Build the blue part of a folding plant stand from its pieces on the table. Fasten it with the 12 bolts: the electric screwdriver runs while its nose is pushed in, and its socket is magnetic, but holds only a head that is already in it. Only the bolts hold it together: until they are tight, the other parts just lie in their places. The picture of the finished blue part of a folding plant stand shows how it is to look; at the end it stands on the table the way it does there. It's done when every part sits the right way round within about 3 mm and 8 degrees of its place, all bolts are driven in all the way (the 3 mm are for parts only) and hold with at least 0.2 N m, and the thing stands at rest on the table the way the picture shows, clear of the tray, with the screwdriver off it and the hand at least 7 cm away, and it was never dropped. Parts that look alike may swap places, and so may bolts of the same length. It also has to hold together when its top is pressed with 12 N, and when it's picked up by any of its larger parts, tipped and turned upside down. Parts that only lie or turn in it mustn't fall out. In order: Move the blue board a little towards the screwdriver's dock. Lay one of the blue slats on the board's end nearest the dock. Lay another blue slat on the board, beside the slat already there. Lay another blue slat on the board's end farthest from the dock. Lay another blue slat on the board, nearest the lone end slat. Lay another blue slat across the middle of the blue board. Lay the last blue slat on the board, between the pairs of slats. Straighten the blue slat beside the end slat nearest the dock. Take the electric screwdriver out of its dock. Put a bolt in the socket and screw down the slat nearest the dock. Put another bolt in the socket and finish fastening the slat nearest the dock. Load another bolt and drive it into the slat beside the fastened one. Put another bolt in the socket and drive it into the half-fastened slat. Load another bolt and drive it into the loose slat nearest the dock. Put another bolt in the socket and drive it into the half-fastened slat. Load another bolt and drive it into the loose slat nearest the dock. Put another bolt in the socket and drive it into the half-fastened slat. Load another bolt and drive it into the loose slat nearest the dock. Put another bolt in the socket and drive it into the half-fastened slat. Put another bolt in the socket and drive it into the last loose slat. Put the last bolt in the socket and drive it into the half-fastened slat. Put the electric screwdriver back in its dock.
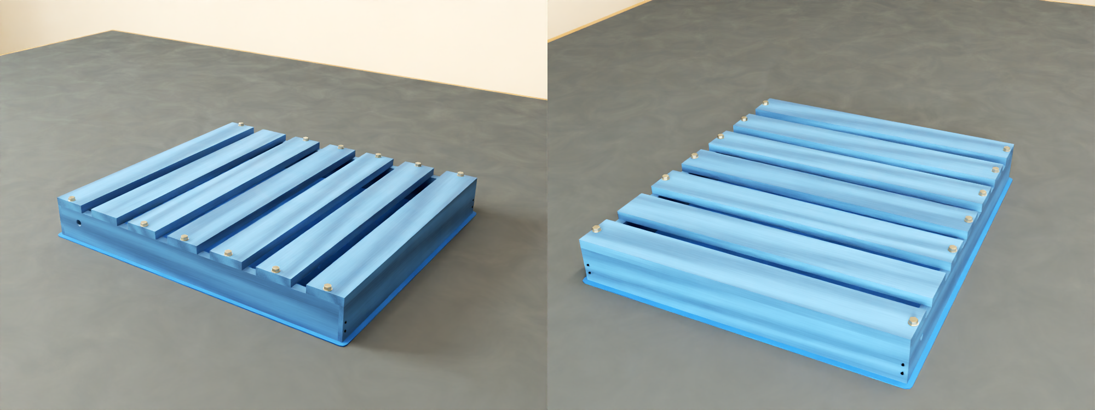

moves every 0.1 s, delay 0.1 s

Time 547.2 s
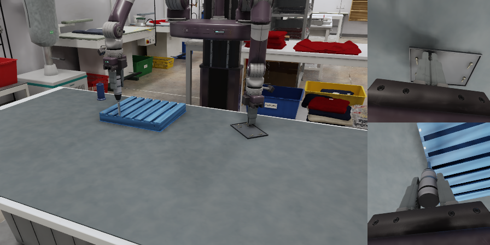C523 R428591566499600500548500588033e453486610 L572629558500600500526500403004e572502561

L501503501
L499502500
R500503502 L498500500
L496499500
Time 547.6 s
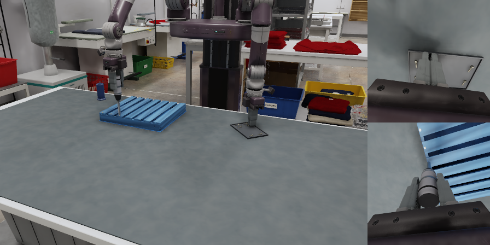C523 R428591566499600500548500588033e453486610 L572631558500600500526500403004e572504561

L495499499
L494500499
L494499500
L495499500
